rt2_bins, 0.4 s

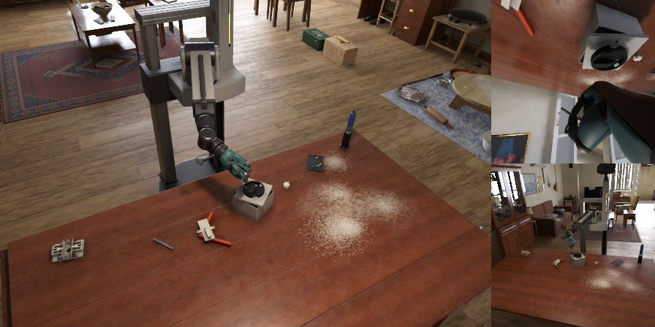R 735 -124 1014, 96 5 28, 21 53 -82, 0, tips 18 41 103, 20 54 103, 7 33 75, -8 29 68, -17 31 60. Base. Camera 1560 -610 1919, -65 38 -66, 48 88 3

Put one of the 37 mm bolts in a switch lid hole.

0 126 119 120 143 131 121 255 128 128 128 128 128 128 128 128 128 128 128 128 128 128 128 128 128 128
